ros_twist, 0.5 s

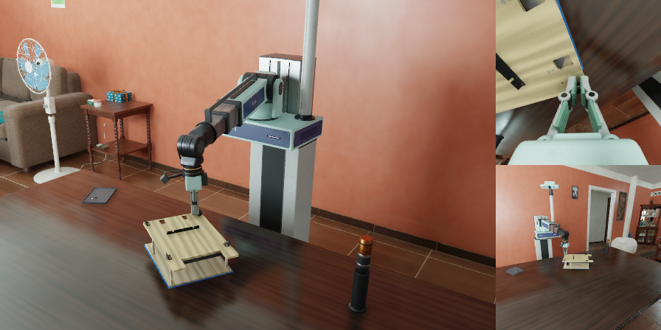R 631 120 100, -4 3 -100, -73 -68 1, 6. Base. Camera 1731 1055 792, -78 -52 -35, -56 83 3

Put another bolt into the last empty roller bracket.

twist: {linear: {x: 0.000, y: 0.000, z: -0.004}, angular: {x: 0.00, y: 0.00, z: 0.00}}
gripper: {position: 0.006}
cmd_vel: {linear: {x: 0.000, y: 0.000}, angular: {z: 0.000}}
